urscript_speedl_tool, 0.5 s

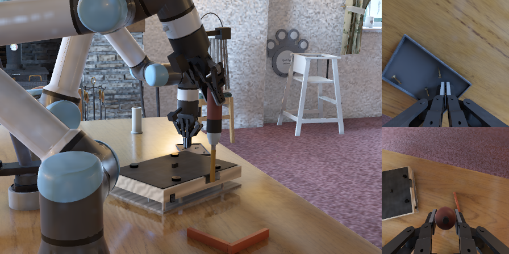R 48 195 1187, 39 88 26, 55 -1 -83, 33. L -4 497 1963, -1 100 -1, -76 0 65, 2. Camera 525, 0 22 98, 100 -2 0

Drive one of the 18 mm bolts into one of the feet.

speedl(in_tool([0.019, -0.035, 0.009, 0.00, 0.00, 0.00]), a=5) # right
rq_move(187) # right
speedl(in_tool([0.002, -0.003, -0.036, 0.01, 0.01, -0.04]), a=5) # left
rq_move(251) # left
